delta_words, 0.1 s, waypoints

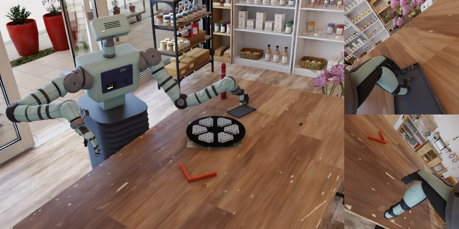R -416 859 1293, 1 100 0, 71 -1 -71, 81, tips 13 -11 103, 18 87 105, 3 89 105. L 364 980 1843, 17 97 -18, -64 -3 -77, 9, tips 15 -24 91, 15 -54 92, 5 -37 62. Base. Camera 1007, -3 48 88, 100 7 0

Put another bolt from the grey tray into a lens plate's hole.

R right 0t500500500i500501499m500500500 L left 1 down 2 cw 1 close 9t500493495i502514494m500500497 B500501500
